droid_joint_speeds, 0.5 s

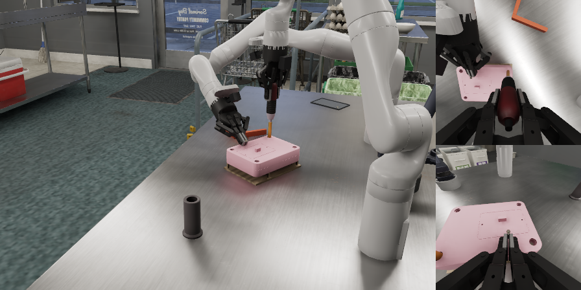R joints -3 77 -50 59 -3 82 115, 471 12 88, -65 55 -53, 64 77 0, 1. L joints 53 33 5 77 -3 68 -18, 401 -79 219, 2 -2 -100, -50 -86 1, 29. Camera 152 1186 579, 29 -87 -39, -95 -32 0

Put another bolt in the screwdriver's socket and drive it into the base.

[0.00, 0.00, 0.00, 0.00, 0.00, 0.00, 0.00, 1.00, 0.00, 0.00, 0.00, 0.00, 0.00, 0.00, 0.00, 1.00]
